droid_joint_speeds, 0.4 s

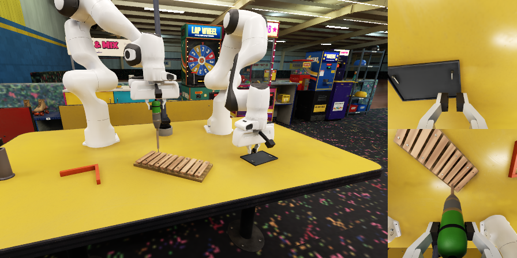R joints 35 -21 11 155 6 46 41, 333 -83 242, 0 0 -100, 1 -100 0, 36. L joints -15 17 18 148 -19 16 -154, 491 312 56, 0 0 -100, 10 -99 0, 11. Camera 1155 -174 401, -91 29 -30, 30 95 1

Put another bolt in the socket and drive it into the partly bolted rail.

[-0.01, 0.02, 0.00, 0.03, 0.00, -0.04, -0.01, 1.00, 0.00, 0.00, 0.00, 0.00, 0.00, 0.00, 0.00, 0.86]
